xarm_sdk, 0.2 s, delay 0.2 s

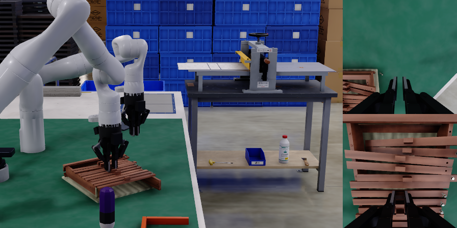R 415 -57 76, 0 1 -100, 82 57 0, 17. L 482 198 125, 0 0 -100, 82 57 0, 11. Camera 585 -1731 669, 2 97 -24, 100 -2 0
right.set_servo_cartesian([414.6, -56.9, 75.8, 179.8, -0.6, 124.8])
right.set_gripper_position(169)
left.set_servo_cartesian([482.1, 197.6, 124.9, 180.0, 0.0, 124.6])
left.set_gripper_position(111)

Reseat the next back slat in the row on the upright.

right.set_servo_cartesian([414.5, -57.0, 75.8, 179.9, -0.6, 124.8])
right.set_gripper_position(117)
